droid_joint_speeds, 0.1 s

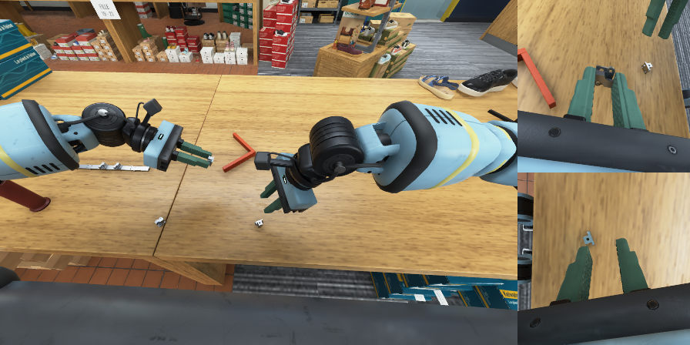R joints 119 33 -93 121 -93 61 -20, 410 -8 857, 0 45 -89, 95 27 13, 27. L joints 119 60 -100 104 -32 45 -79, 501 154 899, 0 -88 -47, -100 0 0, 19. Torso joints 343. Base. Camera 209 4 1236, 60 3 -80, 5 -100 0

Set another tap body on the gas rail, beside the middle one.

[0.19, -0.85, -0.30, -0.36, 0.06, 0.77, 0.22, 0.75, 0.32, 0.15, -0.18, -0.25, -0.62, 0.58, 0.30, 1.00, 0.000, 0.000, 0.000, 0.00]
